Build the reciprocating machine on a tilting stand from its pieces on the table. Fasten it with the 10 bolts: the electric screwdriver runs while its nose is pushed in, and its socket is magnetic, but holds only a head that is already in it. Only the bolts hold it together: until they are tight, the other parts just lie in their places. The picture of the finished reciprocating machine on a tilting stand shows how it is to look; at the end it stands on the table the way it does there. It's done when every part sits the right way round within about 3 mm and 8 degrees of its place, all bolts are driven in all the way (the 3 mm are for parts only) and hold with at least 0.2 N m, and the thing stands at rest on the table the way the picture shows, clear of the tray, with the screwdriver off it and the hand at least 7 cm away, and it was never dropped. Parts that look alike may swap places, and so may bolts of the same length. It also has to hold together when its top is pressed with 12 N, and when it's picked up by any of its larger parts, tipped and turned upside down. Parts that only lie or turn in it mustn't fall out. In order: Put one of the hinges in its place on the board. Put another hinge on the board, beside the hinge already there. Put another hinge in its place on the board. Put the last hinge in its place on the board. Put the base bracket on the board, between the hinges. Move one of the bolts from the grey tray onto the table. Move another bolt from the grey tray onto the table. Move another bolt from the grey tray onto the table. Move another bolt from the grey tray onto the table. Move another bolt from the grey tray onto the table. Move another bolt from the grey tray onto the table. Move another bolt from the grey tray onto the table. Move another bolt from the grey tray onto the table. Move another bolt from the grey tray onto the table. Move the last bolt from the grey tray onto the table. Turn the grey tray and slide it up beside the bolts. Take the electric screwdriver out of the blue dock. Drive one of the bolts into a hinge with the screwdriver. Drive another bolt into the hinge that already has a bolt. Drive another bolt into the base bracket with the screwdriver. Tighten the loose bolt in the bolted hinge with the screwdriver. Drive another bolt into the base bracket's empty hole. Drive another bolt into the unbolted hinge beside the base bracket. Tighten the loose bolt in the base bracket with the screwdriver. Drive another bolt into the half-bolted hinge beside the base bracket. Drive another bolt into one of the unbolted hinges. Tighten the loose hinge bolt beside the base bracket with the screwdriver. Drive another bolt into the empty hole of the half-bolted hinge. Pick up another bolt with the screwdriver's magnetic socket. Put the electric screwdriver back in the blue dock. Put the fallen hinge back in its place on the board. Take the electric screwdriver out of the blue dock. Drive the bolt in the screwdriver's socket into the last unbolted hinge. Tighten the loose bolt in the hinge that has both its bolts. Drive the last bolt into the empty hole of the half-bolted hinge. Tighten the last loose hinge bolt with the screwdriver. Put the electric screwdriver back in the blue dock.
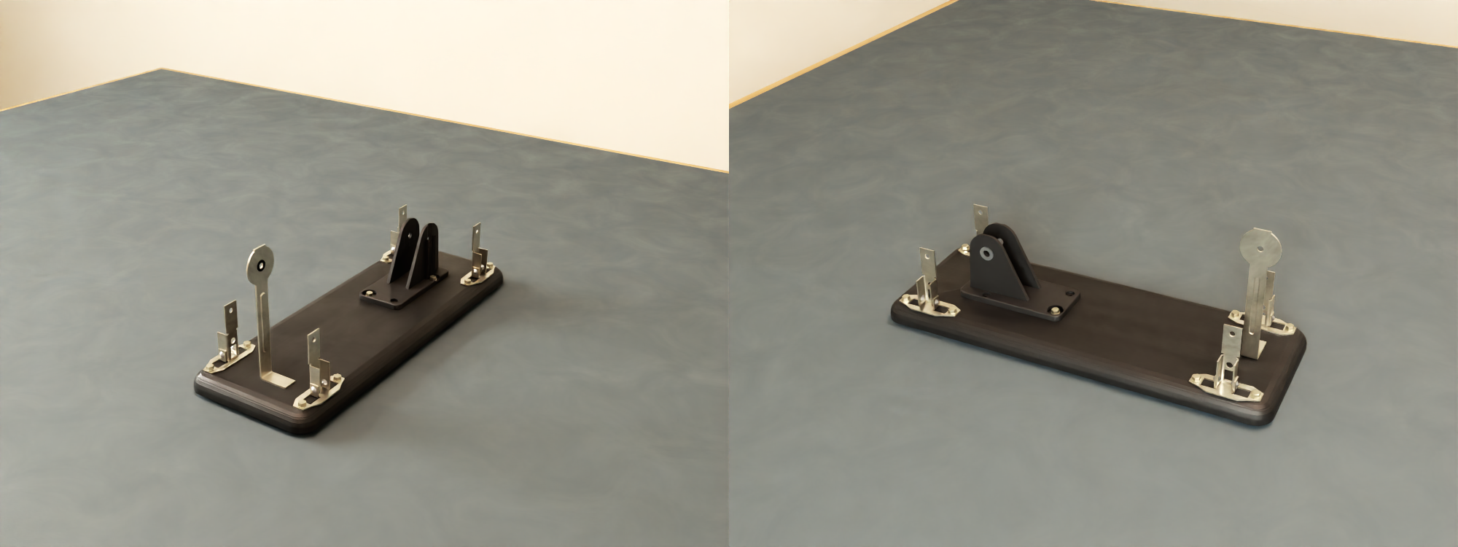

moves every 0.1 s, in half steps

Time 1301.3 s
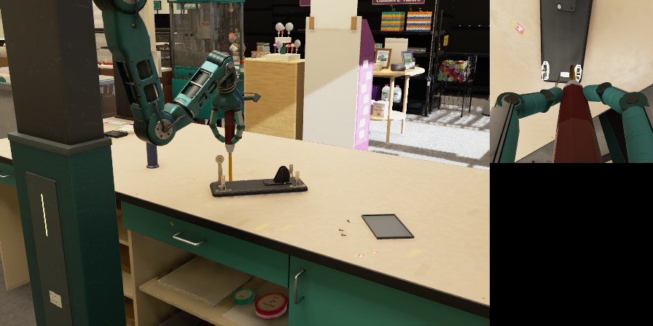C517 R488589620500600501473501404024t500481651i521512651m485509651e441568567

Rt502514493i461490476m528494484
Rt502514493i461490476m528494484
Rt502514493i461490476m528494484
Rt502514493i461490476m528494484
Rt502514493i461490476m528494484
Rt502514493i461490476m528494484
Rt502514493i461490476m528494484
Rt502514493i461490476m528494484
Rt502514494i461490477m528494484
Rt502514494i461490477m528494484
Rt502514493i461490476m528494484
Rt502514493i461490476m528494484
Rt502514493i461490477m528494484
